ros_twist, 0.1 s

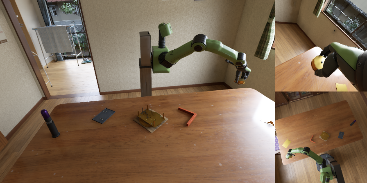R 594 -390 910, 4 1 -100, 90 44 4, 53, tips 16 15 125, 24 82 125, 7 83 125, -10 43 56. Base. Camera -157 -1384 1440, -3 86 -51, 100 0 -6

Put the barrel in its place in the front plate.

twist: {linear: {x: -0.012, y: 0.052, z: 0.026}, angular: {x: -0.03, y: -0.03, z: 0.09}}
gripper: {position: 0.038}
thumb: {thumb_x: 0.000, thumb_y: 0.000, thumb_z: 0.000}
index: {index_x: 0.000, index_y: 0.000, index_z: 0.000}
middle: {middle_x: 0.000, middle_y: 0.000, middle_z: 0.000}
ring: {ring_x: 0.000, ring_y: 0.000, ring_z: 0.000}
cmd_vel: {linear: {x: 0.000, y: 0.000}, angular: {z: 0.00}}
